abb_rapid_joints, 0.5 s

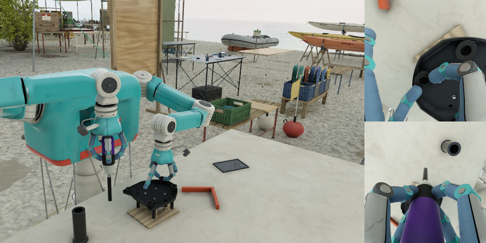R joints 99 67 -73 115 -71 91 108, 399 -208 287, 2 0 -100, -80 60 -1, 28, tips 0 -22 120, 20 0 119, 0 19 119, -21 0 120. L joints 71 29 -66 107 -105 97 89, 376 54 101, -1 0 -100, 100 0 -1, 18, tips 0 16 111, 82 0 118, 0 -16 111, -85 0 117. Torso joints 404. Base. Camera 1049 -732 675, -57 76 -32, 79 61 5
T_ROB_R: MoveAbsJ [99.4,66.6,-73.2,115.4,-70.8,91.1,107.8], vmax, fine, tool0;
T_ROB_R: g_MoveTo 27.7;
T_ROB_R: Set_thumb [0.0,-21.9,120.1];
T_ROB_R: Set_index [20.4,0.0,119.3];
T_ROB_R: Set_middle [0.0,19.2,119.4];
T_ROB_R: Set_ring [-20.7,0.0,119.6];
T_ROB_L: MoveAbsJ [71.0,28.8,-65.8,107.5,-104.8,96.7,88.9], vmax, fine, tool0;
T_ROB_L: g_MoveTo 18.2;
T_ROB_L: Set_thumb [0.0,15.6,110.7];
T_ROB_L: Set_index [82.5,0.0,117.9];
T_ROB_L: Set_middle [0.0,-16.0,111.3];
T_ROB_L: Set_ring [-85.2,0.0,117.3];
Set_torso [404.5];
Set_base [0.0,0.0,0.0];

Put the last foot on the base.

T_ROB_R: MoveAbsJ [99.6,66.6,-73.1,115.4,-70.8,91.2,107.9], vmax, fine, tool0;
T_ROB_R: g_MoveTo 12.8;
T_ROB_R: Set_thumb [-1.0,3.1,104.1];
T_ROB_R: Set_index [-13.6,-1.0,93.4];
T_ROB_R: Set_middle [-4.0,-11.8,97.3];
T_ROB_R: Set_ring [15.3,-1.0,92.6];
T_ROB_L: MoveAbsJ [70.5,28.9,-66.1,107.6,-105.4,96.3,88.8], vmax, fine, tool0;
T_ROB_L: g_MoveTo 3.3;
T_ROB_L: Set_thumb [0.0,13.7,109.3];
T_ROB_L: Set_index [82.4,0.0,118.0];
T_ROB_L: Set_middle [0.0,-11.7,108.9];
T_ROB_L: Set_ring [-88.7,0.0,114.6];
